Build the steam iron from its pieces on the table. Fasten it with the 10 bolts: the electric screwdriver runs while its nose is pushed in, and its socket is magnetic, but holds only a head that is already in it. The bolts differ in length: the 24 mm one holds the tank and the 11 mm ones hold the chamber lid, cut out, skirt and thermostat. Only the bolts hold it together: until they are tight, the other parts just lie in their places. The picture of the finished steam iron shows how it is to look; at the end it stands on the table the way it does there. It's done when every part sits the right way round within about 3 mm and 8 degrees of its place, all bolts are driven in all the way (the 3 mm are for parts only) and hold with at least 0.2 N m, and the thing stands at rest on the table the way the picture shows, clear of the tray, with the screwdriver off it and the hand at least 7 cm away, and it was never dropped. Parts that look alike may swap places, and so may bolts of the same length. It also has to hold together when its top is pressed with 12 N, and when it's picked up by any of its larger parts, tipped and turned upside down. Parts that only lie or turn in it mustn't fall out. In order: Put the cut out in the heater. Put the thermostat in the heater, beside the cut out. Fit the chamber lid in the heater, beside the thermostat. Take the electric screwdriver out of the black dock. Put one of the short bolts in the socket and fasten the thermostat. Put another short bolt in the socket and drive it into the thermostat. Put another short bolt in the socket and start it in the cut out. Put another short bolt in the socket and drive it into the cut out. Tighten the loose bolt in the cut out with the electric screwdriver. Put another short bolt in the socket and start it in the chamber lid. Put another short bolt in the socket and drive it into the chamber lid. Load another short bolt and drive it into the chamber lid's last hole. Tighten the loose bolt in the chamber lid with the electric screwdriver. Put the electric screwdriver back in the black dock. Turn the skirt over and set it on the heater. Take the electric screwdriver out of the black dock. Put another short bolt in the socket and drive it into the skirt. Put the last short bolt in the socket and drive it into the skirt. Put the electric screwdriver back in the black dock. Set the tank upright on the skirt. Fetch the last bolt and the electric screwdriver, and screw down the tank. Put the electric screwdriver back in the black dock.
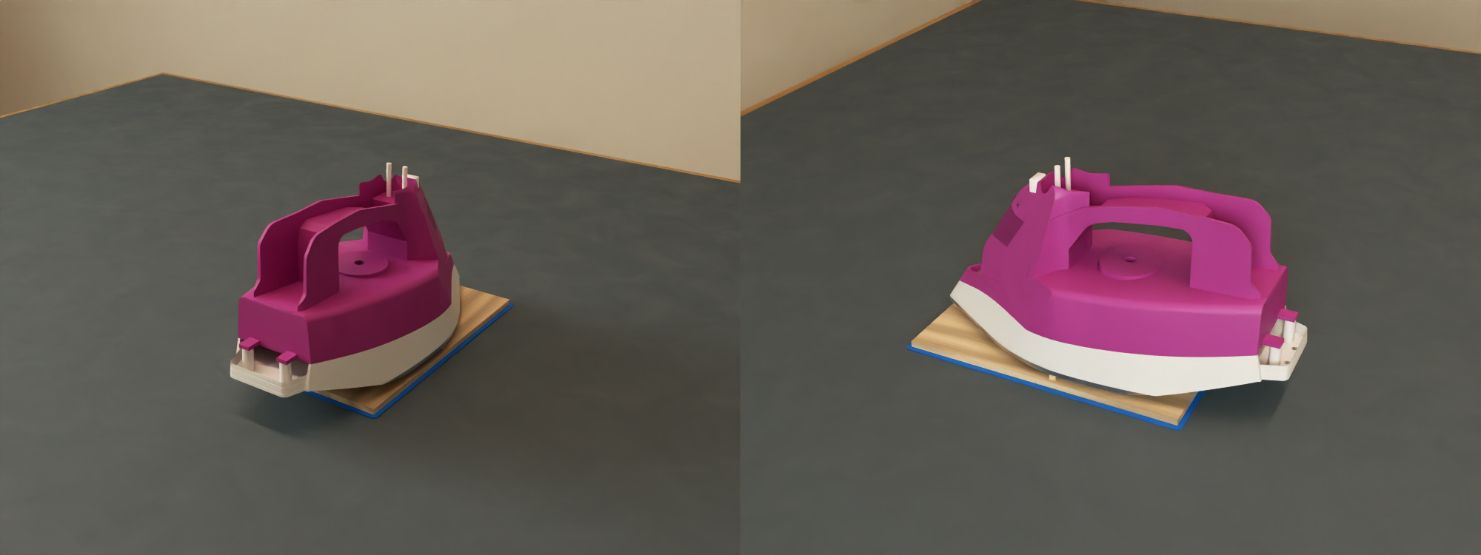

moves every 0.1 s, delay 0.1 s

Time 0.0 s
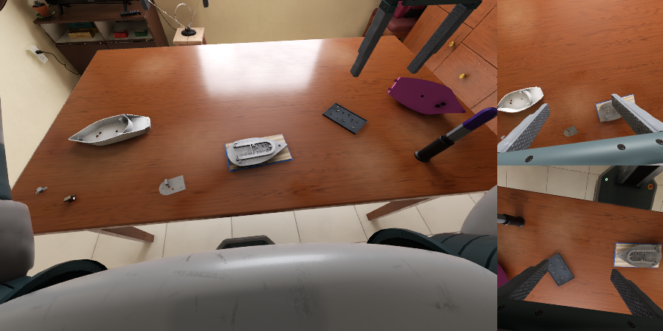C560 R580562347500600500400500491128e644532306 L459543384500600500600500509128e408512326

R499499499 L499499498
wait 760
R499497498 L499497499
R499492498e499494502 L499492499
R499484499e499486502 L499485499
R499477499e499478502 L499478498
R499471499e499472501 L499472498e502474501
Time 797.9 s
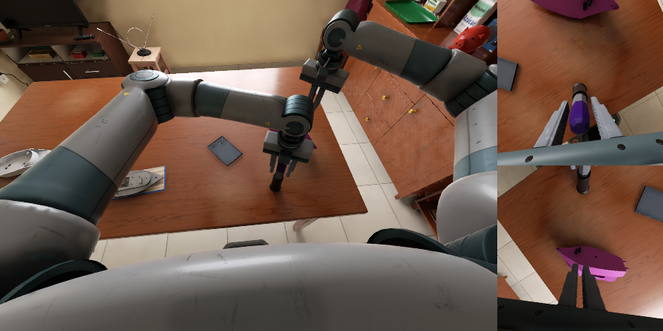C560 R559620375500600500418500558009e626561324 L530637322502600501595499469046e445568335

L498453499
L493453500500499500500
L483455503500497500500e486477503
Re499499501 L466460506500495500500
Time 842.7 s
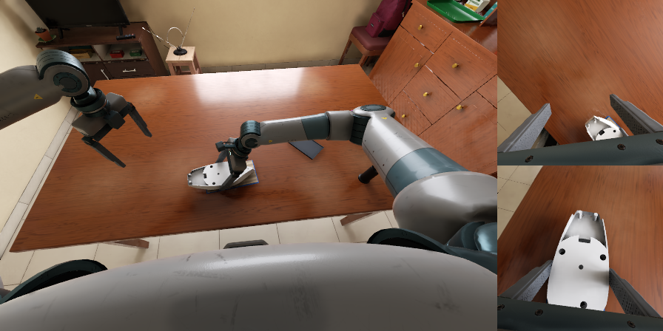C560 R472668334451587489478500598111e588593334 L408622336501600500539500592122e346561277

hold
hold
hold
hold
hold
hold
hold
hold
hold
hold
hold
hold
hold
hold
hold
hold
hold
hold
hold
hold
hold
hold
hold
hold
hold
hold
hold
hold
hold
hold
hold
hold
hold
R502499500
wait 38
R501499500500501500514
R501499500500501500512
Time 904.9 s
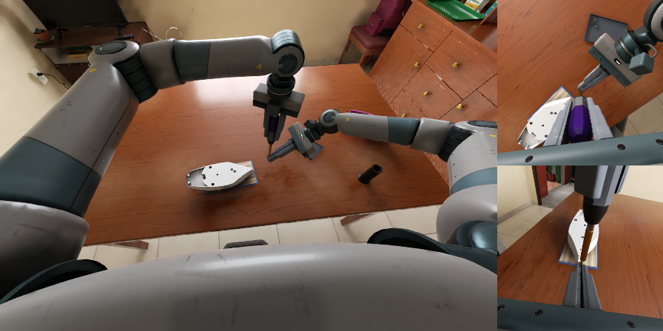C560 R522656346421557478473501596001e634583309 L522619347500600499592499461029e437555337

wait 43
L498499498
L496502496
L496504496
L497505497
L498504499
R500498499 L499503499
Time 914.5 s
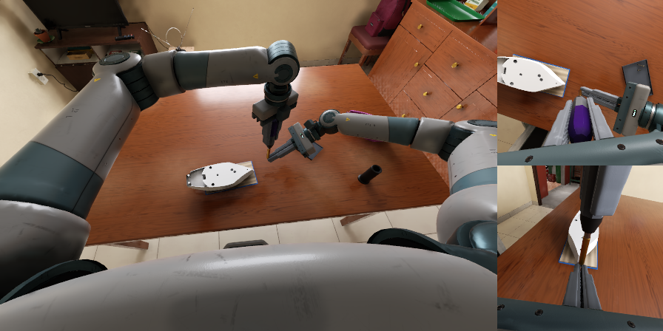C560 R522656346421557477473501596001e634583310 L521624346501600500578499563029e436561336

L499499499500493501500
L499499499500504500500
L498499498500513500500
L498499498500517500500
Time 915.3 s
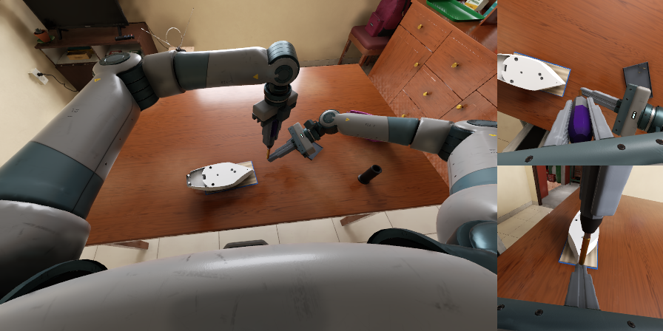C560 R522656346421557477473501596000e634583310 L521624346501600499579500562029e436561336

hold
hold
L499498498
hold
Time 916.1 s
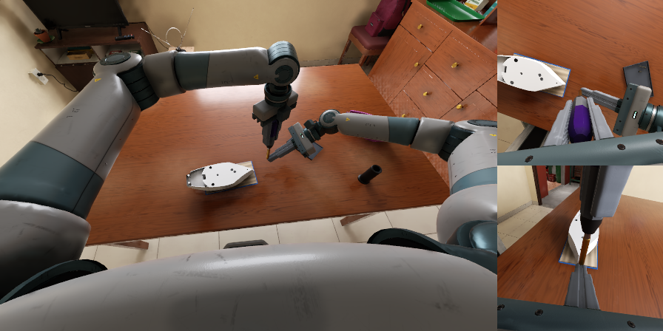C560 R522656346421557477473501596000e634583310 L521624346501600500579500561029e436561336

hold
hold
hold
hold
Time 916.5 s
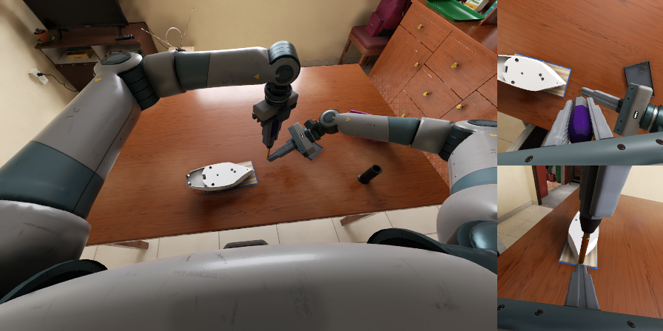C560 R523656346421557478473501596000e634583310 L521624346500600499579501561029e436561336

hold
hold
hold
hold
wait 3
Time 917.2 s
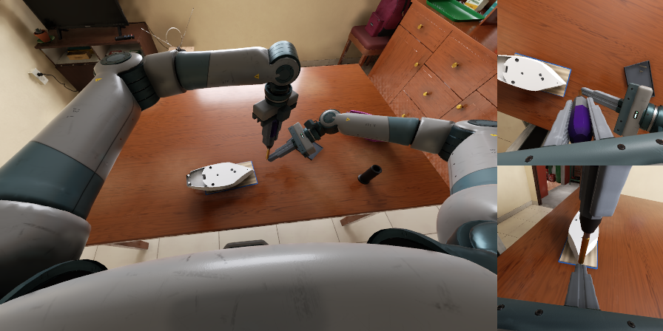C560 R523656346421557478473501596000e634583310 L521624346500600499579501561029e437560336

hold
hold
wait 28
R498499498500500500514
R498499498500500500510
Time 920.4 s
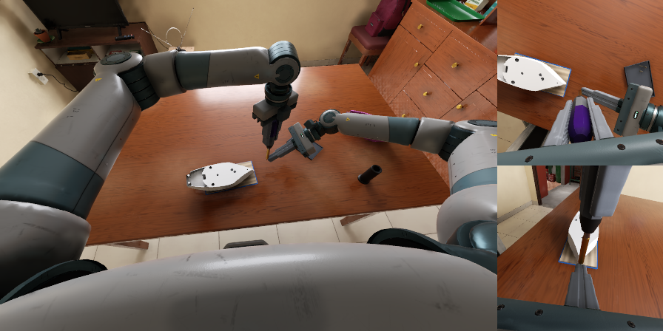C560 R523656346421557478473501596000e634583310 L521624346500600499579501561029e437560336

hold
hold
R503499500 L499494499
R511497503 L499486499
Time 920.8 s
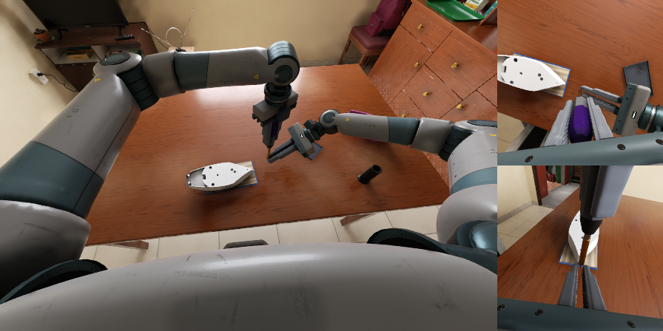C560 R522656346421557477473501596010e634583310 L521624346501600499579500561029e436561336

R510493502501501498500 L493476499500501500500e496491501
R492488497501501496500 L478469497500503500500
R469485490502501493500 L461469495500506500500
R450488484502501490500e475480532 L444476493500509500500
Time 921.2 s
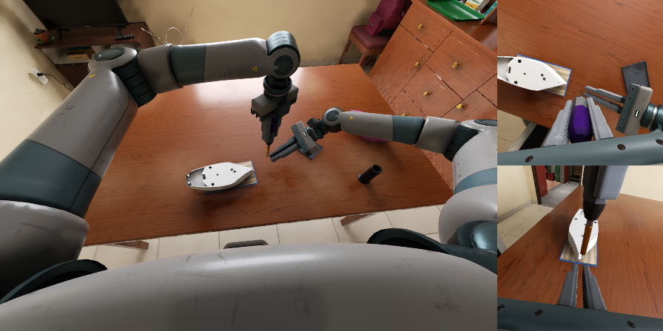C560 R524654347422559479474500596010e635581309 L519618346501600499580500560029e434558336

R441492482503501487540 L435486492500512500500
R439496481504501485540 L431495491500514500500
R439500481505502485540 L431501491500516500500
R440503481505502485540 L432506492499517501500
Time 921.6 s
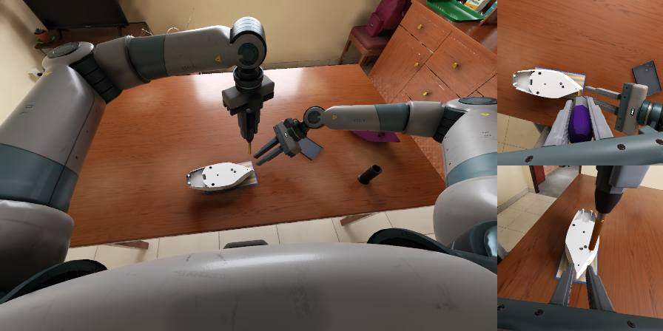C560 R507652342430569481475501597040e626574322 L500613344501600500587499550029e415555334

R442507482504502487540 L433510492499517501500
R446513484503502490540e434495534 L434515492499515501500
R454518487502502493538 L438520492500512500500
R466521490501501496500 L448526493500509500500
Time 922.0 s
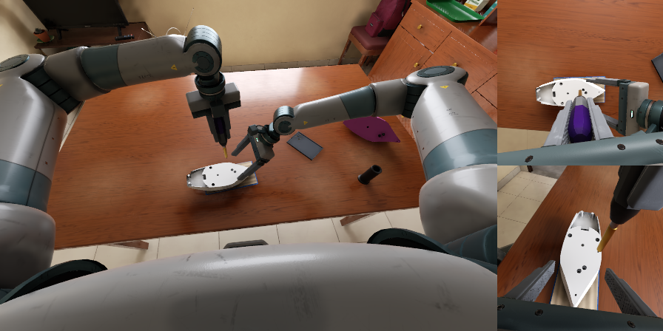C560 R488654336442580486477500597104e605567336 L478616342501600499595499532029e394557326

R478521493 L461529494500506500500
R485520495 L478527497500504501500
R489517496 L491521498
R492512497 L498513499
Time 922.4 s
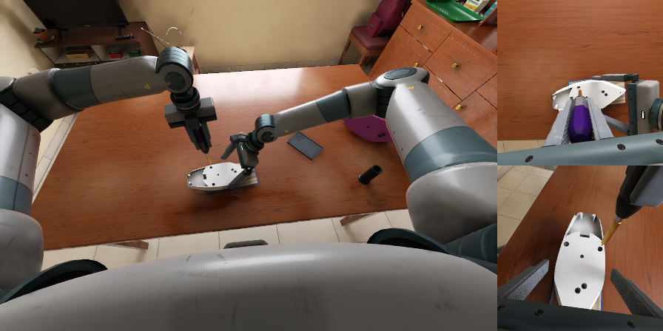C560 R478661334445582487477501597128e594572340 L463626341501600499597499524029e381563317

R496507498 L500507499
hold
hold
hold
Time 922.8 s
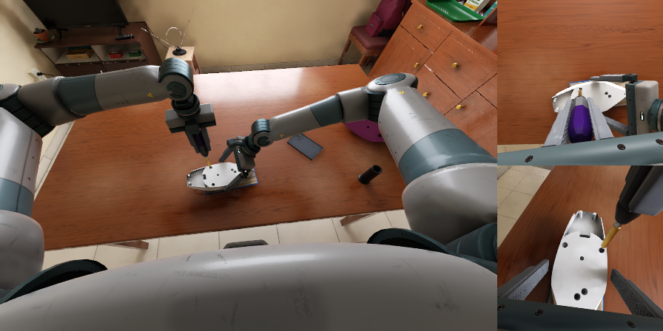C560 R476665333444582487477501597128e591575340 L462630341501600499597499523029e381565316

hold
hold
hold
hold
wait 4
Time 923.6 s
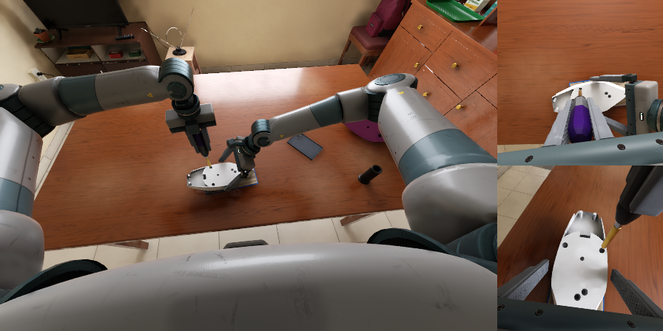C560 R476665333444582487478500597128e591575340 L462630341501600499597499523029e381565316

hold
hold
hold
hold
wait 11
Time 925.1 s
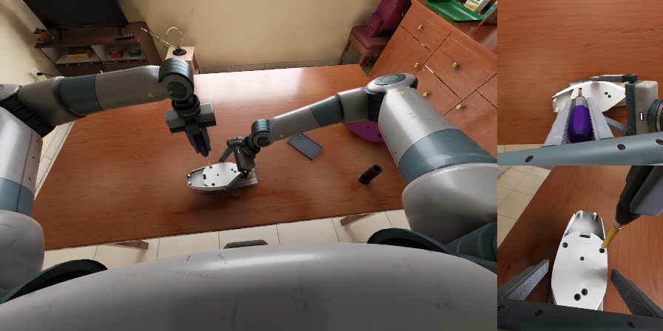C560 R476665333444582487478500597128e591575340 L462630341501600499597499523029e381565316

hold
hold
hold
hold
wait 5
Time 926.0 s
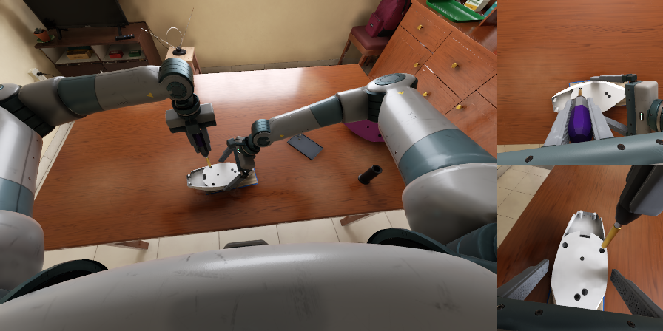C560 R476665333444582487478500597128e591575340 L462630341501600499597499523029e381565316

hold
hold
hold
hold
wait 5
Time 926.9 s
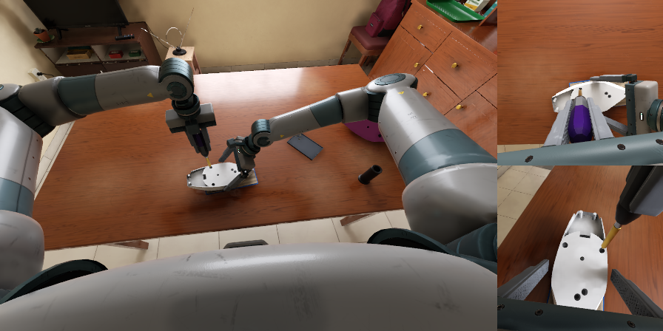C560 R476665333444582487478500597128e591575340 L462630341501600499597499523029e381565316

hold
hold
hold
hold
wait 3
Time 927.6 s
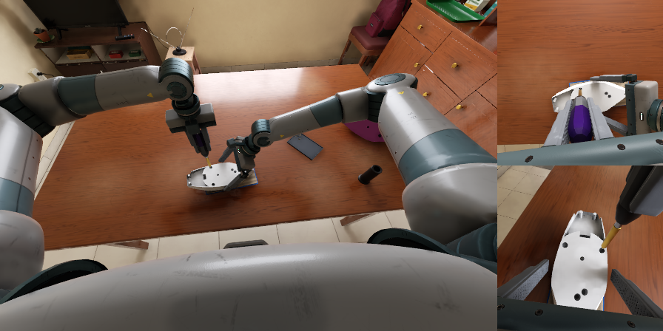C560 R476665333444582487478500597128e591575340 L462630341501600499597499523029e381565316

hold
hold
hold
hold
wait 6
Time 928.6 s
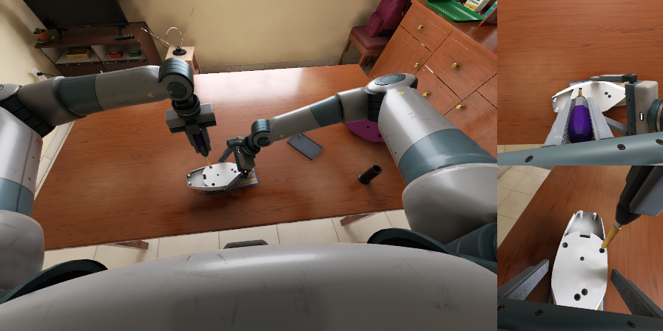C560 R476665333444582487478500597128e591575340 L462630341501600499597499523029e381565316

hold
hold
hold
hold
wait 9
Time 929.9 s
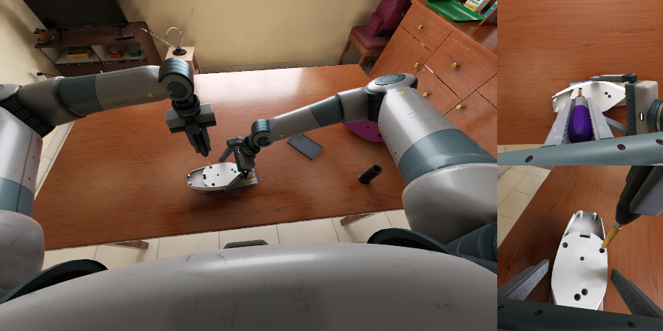C560 R476665333444582487478500597128e591575340 L462630341501600499597499523029e381565316

hold
hold
hold
hold
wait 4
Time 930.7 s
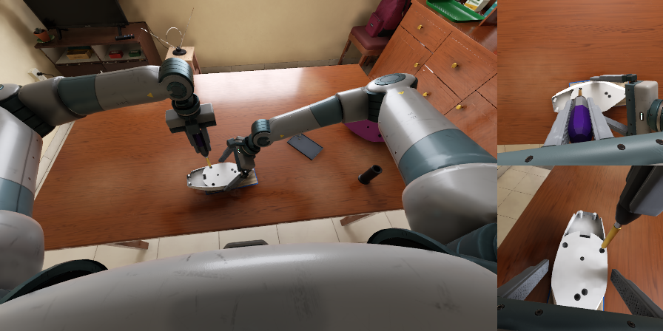C560 R476665333444582487478500597128e591575340 L462630341501600499597499523029e381565316

hold
hold
hold
hold
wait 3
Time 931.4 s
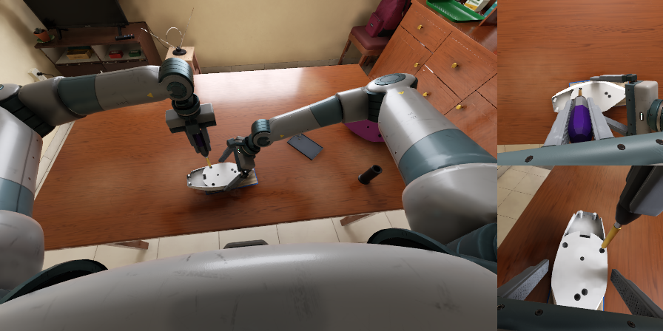C560 R476665333444582487478500597128e591575340 L462630341501600499597499523029e381565316

hold
hold
hold
hold
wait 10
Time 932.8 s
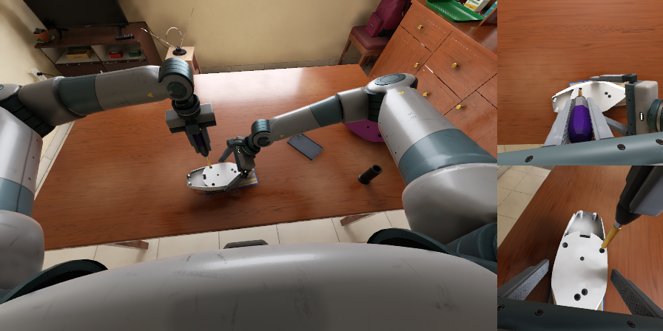C560 R476665333444582487478500597128e591575340 L462630341501600499597499523029e381565316

hold
hold
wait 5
R499501499 L501501499
R499504499 L501504499
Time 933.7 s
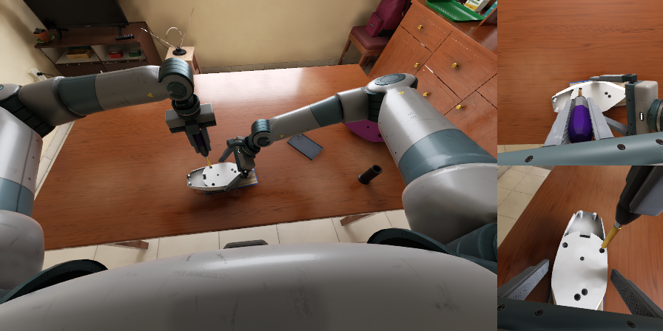C560 R476665333444582487478500597128e591575340 L462630341501600499597499523029e381565316

R498505499 L501507500
R499504499 L500507500
R499502499 L500505500
L500504499
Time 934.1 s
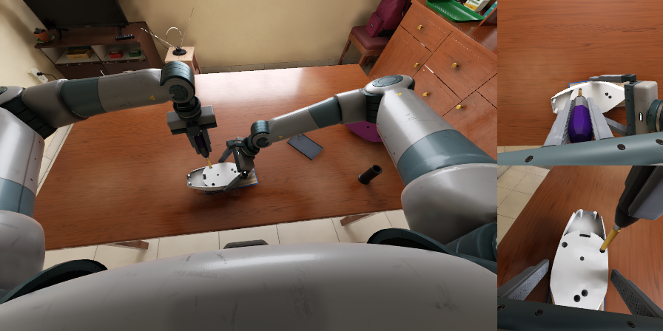C560 R475666333444582487477500597128e590576340 L462632341501600499597500523029e381566316

hold
hold
hold
R500499499500500500460
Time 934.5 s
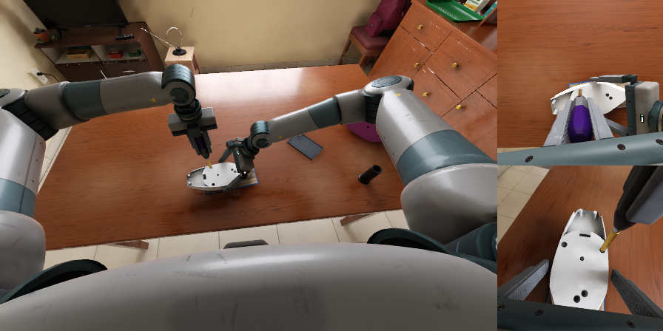C560 R475667333444582487477500597128e590576340 L462633341501600499597499523029e381567316

R500499499500500500460
R500499499500500500460
R500499499500500500490
R500499499500500500490
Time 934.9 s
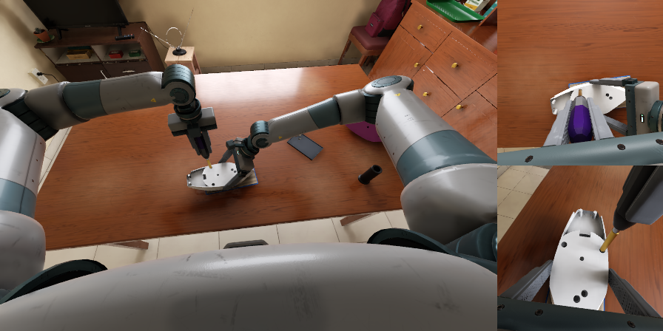C560 R475667333444582487477501597111e590576340 L462633341501600499597499523029e381567316

R500499498500500500490
hold
hold
R501499499
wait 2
